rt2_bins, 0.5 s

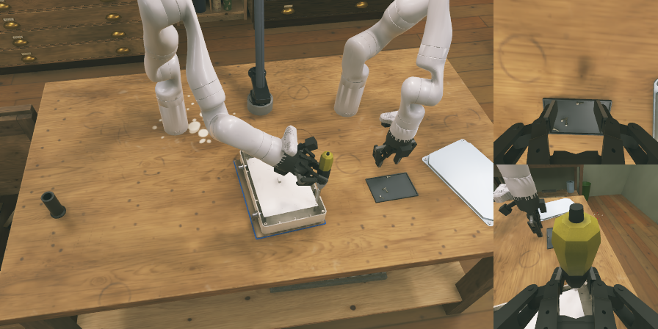R 500 81 214, 14 82 -56, 99 -17 0, 32. L 381 367 72, -3 -1 -100, -8 100 0, 56. Camera 1148 -213 1131, -61 8 -79, 14 99 0

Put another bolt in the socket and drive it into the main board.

0 128 128 128 128 128 128 255 127 131 117 129 124 123 88
